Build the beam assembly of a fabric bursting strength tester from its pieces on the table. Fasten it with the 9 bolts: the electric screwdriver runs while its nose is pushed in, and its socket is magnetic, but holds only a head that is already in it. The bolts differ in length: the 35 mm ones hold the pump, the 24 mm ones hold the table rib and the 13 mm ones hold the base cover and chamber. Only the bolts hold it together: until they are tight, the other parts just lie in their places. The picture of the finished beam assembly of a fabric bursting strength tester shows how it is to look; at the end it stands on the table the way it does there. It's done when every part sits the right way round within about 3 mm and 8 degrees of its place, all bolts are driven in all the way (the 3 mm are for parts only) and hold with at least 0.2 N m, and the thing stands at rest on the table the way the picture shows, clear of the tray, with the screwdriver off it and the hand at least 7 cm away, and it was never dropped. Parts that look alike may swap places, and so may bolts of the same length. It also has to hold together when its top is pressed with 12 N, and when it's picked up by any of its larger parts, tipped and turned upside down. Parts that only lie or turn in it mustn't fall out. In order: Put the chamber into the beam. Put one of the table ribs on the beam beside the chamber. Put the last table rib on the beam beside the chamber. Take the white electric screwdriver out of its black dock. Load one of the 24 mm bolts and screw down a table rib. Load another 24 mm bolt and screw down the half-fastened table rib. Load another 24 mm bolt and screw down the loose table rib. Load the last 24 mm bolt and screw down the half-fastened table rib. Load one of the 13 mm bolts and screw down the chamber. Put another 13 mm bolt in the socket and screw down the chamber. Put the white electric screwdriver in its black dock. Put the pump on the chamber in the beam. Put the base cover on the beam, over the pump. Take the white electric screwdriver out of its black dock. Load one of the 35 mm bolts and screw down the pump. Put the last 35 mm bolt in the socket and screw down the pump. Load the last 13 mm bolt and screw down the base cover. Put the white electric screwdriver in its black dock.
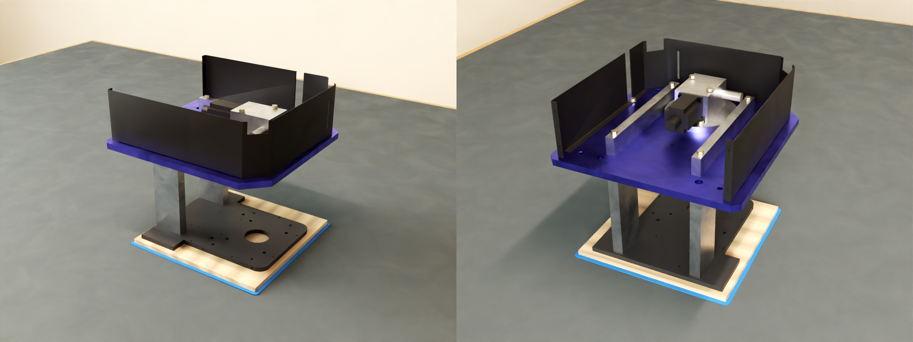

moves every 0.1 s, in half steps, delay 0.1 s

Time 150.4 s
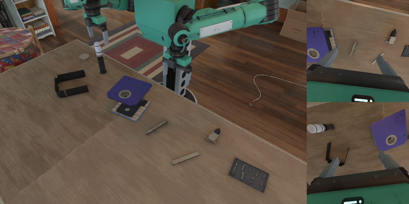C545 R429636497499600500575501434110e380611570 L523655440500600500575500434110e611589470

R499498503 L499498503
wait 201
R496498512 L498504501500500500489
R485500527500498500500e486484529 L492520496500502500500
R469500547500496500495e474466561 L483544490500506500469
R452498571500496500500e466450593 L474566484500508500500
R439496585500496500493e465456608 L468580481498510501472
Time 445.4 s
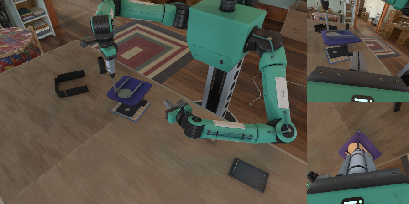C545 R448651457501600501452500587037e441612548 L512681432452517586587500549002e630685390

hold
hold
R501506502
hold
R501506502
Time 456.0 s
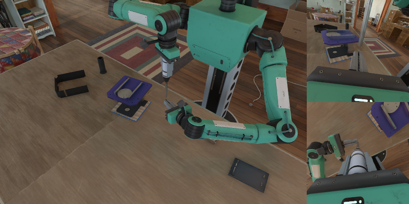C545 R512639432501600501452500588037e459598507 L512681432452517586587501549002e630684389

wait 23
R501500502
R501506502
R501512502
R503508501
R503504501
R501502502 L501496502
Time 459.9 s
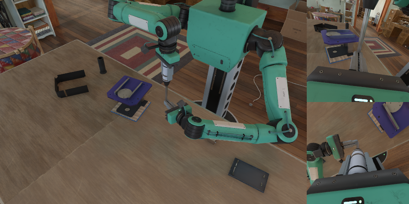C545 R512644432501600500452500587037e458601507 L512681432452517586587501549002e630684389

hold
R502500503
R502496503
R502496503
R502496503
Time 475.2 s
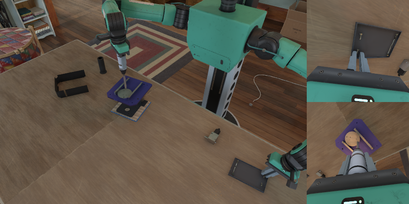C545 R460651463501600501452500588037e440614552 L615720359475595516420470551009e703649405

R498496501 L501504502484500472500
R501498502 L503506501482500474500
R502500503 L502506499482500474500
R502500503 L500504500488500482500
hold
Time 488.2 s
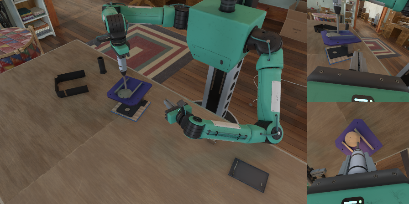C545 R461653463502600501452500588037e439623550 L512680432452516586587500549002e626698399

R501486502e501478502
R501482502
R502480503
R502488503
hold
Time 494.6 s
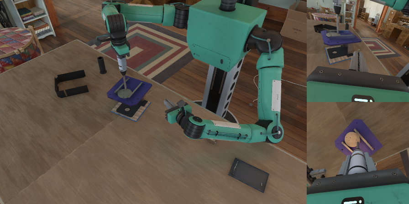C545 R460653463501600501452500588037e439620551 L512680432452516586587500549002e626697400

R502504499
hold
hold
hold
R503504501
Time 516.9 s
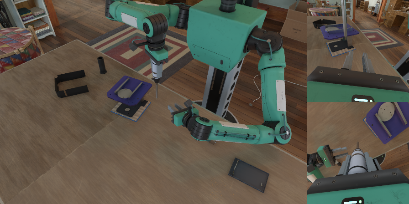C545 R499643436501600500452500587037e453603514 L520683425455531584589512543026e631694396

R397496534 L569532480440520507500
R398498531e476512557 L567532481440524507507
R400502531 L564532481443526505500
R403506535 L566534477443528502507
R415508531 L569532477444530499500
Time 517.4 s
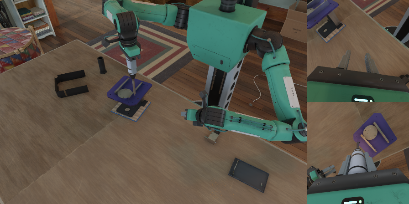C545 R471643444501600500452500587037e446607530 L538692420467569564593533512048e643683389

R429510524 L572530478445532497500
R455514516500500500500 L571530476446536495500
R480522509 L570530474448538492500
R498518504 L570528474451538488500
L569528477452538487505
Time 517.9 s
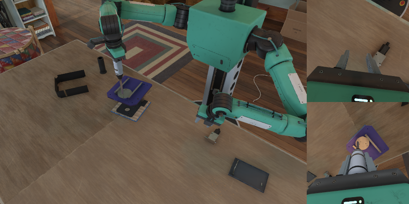C545 R458649449502600501452500588037e442611539 L556701413486594530591525467048e652674386

L566528477458536488500
L558530478463532489497
R501496502 L539532486474522491500
L519534497487510495500
L506526501
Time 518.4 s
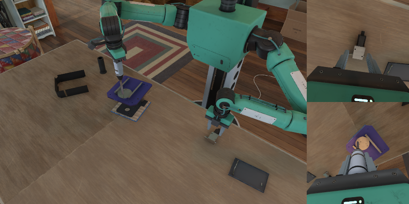C545 R458649449501600501452500588037e442612539 L570709408499600501580501439050e659670386

hold
hold
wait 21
R501498502
R504500502
R506502501
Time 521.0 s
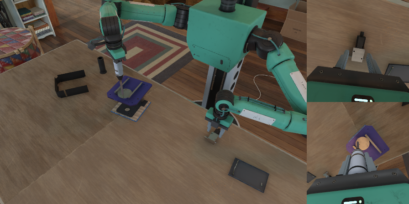C545 R458649449501600501452500588037e442612539 L570711408500600500580500439050e660671386

hold
R503500501
R501500502
R501500502
R501500502
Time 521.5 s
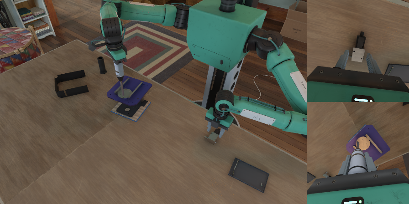C545 R459650449501600501452500588037e442612539 L570711408500600500580500439050e660671386

hold
hold
hold
R504496502
hold
R501498504
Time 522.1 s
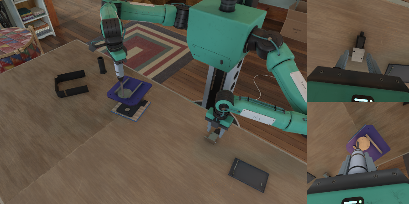C545 R459651449501600501452500588037e442613539 L570711408500600500580500439050e660671386

R499498503
R500498500
R503498501
hold
R502498503
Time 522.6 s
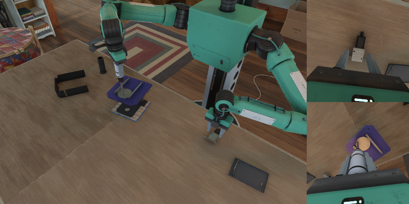C545 R459652449501600501452500588037e442613539 L570711408500600500580500439050e660671386

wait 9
R501498502
R501500502
R501502502
R501502502
R501502502
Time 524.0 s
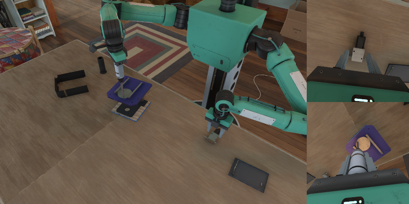C545 R459652449502600501452500588037e442613539 L570711408500600500580500439050e660671386

R501502502
R501504502
hold
R499504503
hold
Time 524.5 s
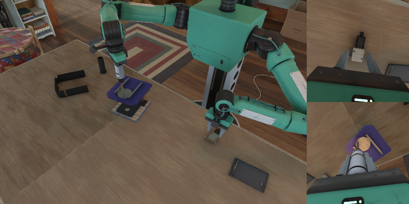C545 R459653449501600501452500588037e442614539 L570711408500600500580500439050e660671386

hold
R501504502
hold
hold
hold
hold
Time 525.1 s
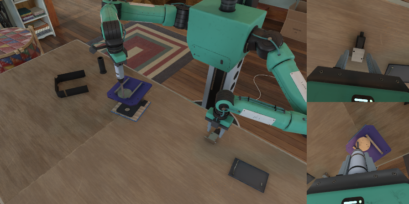C545 R459653449501600501452500588037e442614539 L570711408500600500580500439050e660671386

hold
R500504500
hold
R501504502
hold
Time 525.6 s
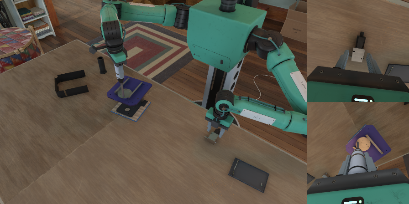C545 R459653449502600501452500588037e442614538 L570711408500600500580500439050e660671386

R501504502
hold
hold
hold
R501504502
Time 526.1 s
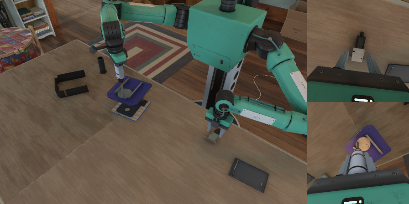C545 R459653449501600501452500588037e442614539 L570711408500600500580500439050e660671386

hold
hold
R501504502
hold
hold
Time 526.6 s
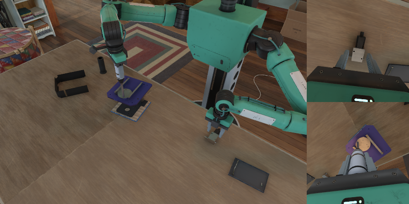C545 R459654449501600501452500588037e442614539 L570711408500600500580500439050e660671386

hold
hold
hold
hold
hold
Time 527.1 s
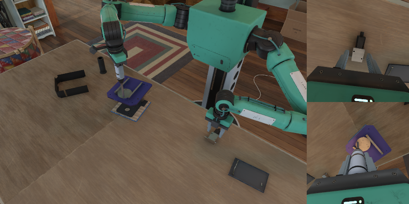C545 R459654449501600501452500588037e442614539 L570711408500600500580500439050e660671386

hold
hold
R501504502
R501506502
hold
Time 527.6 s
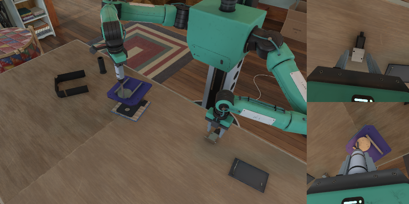C545 R459654449501600501452500588037e442614539 L570711408500600500580500439050e660671386

R501506502
R501508502
hold
hold
hold
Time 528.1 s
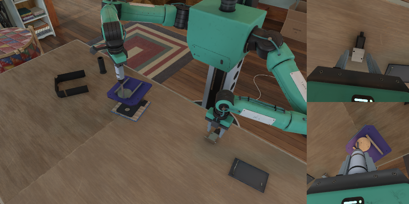C545 R459654449501600501452500587037e442614539 L570711408500600500580500439050e660671386

R501506502
R501508502
hold
hold
hold
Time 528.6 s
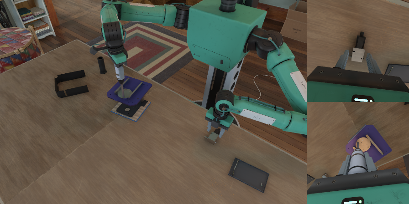C545 R459654449501600501452500587037e442614539 L570711408500600500580500439050e660671386

R501508502
hold
hold
hold
R501508502
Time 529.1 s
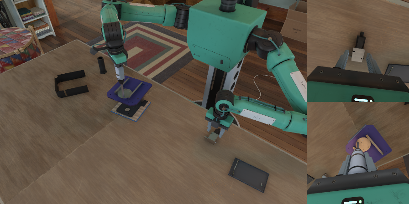C545 R459655449501600501452500587037e442614539 L570711408500600500580500439050e660671386

hold
hold
hold
R501508502
hold
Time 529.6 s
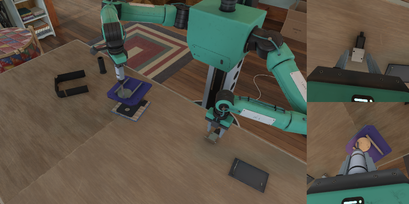C545 R459655449501600501452500587037e442614539 L570711408500600500580500439050e660671386

hold
hold
R501508502
hold
hold
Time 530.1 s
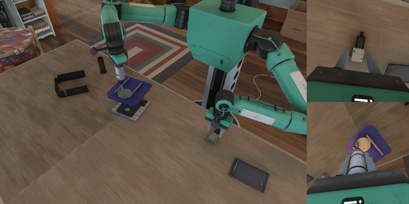C545 R459655449501600501451500587037e442614539 L570711408500600500580500439050e660671386

hold
hold
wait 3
Re493578483
hold
hold
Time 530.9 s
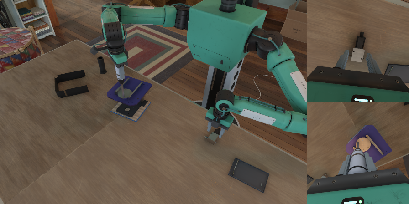C545 R459655449500600501451499587036e441619537 L570712408500600500580500439050e659671386

hold
hold
hold
hold
hold
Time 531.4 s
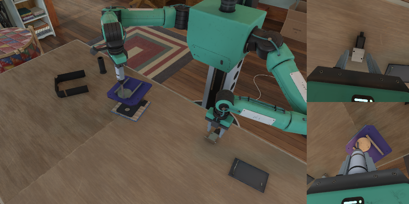C545 R459655449501600501452500588037e441624537 L570711408500600500579500439050e659671386

hold
hold
hold
hold
hold
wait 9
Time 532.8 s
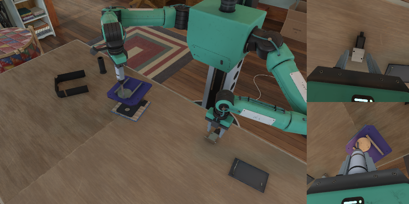C545 R459655449501600501452500588037e441624537 L570711408500600500580500439050e659671386

hold
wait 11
R501494502e502490499
R501472502e503468501 Le500496500
R500454507500496500500e504448507
R495440518500492500500e506440515
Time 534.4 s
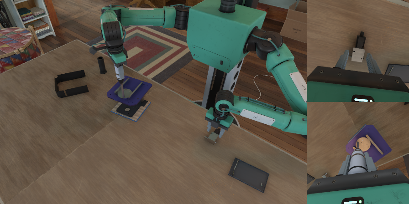C545 R459654448502600501452500588037e441621537 L570712408500600500580500439050e659671386

R485452539498482501500
R473474560498470501500
R463494578500458500500e491506572
R456502592500450500500e495496588
R454502599500446500500
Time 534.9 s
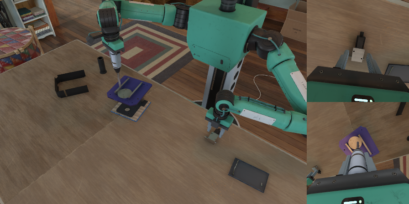C545 R453645460501600501434500575037e441614549 L570711408500600500580500439050e660671386

R452502600500446500500
R451504599500446500500
R452504593500446500500e510518585
R453500595501444502500
R455496598501444502500
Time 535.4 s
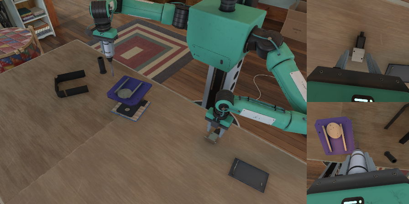C545 R440647486501600501406500534037e441618575 L570711408500600500580500439050e660671386

R454496599500446500500
R453500597500446500500
R451500596501446502500e525516572
R452498600501444502500
R454498599501446502500
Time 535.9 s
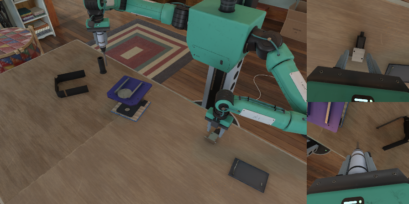C545 R427647511500600501401500485037e447623596 L570711408500600500580500439050e659671386

R456502595500446500500
R456500592503446501500
R457498590503446501500
R463498581501452502500
R469500569500462500500
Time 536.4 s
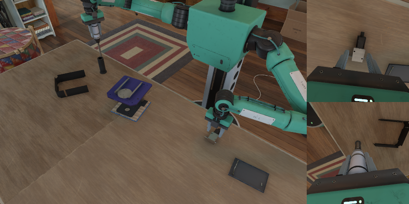C545 R415648536499600502420500440037e455628612 L570711408500600500580500439050e660671386

R481510547501476502500
R493522522501488502500
R499522506500494500500
R501508502500498500500
hold
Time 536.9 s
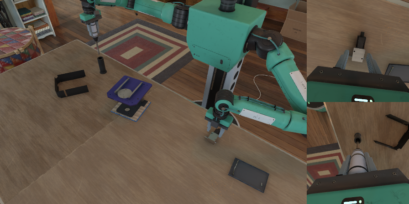C545 R409653547499600502434500425037e459631618 L570711408500600500580500439050e660671386

R504494499
hold
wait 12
R504498499
R504512499
R507530500
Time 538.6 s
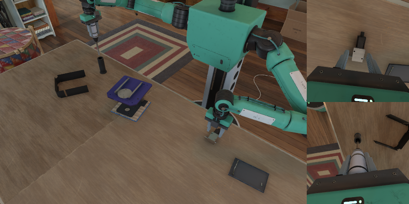C545 R410653547498600502434500425037e459631618 L570711408500600500580500439050e659671386

R507548500
R506560501
R503566501
R503568501
R503570501
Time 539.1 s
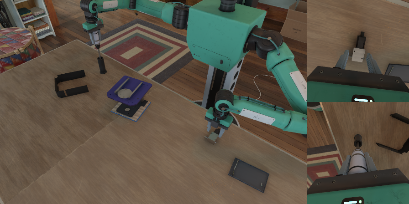C545 R410667547498600502434501425037e462632621 L570711408500600500580500439050e659671386

R506564501
R506546501
R504526499
R503514501
R503510501
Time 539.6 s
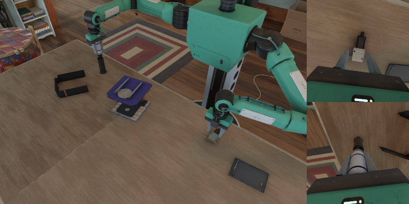C545 R410683547498600502434500425037e463633623 L570711408500600500580500439050e659671386

R503510501
R504508502
R504504502
hold
hold
